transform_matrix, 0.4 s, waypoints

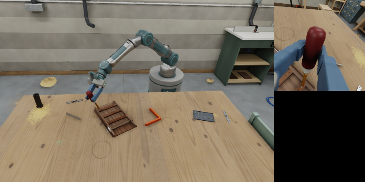R 574 -683 942, 71 -46 -53, -55 -84 0, 32. Base. Camera 1542 -480 1654, -82 10 -56, 10 99 3
matrix: 0.440 -0.546 0.713 0.574 -0.291 -0.837 -0.463 -0.683 0.850 -0.004 -0.527 0.942; gripper: 0.032
base: 0.000 0.000 0.000

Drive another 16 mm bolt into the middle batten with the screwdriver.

matrix: 0.477 -0.203 0.855 0.593 -0.104 -0.979 -0.175 -0.549 0.873 -0.005 -0.489 0.976; gripper: 0.022
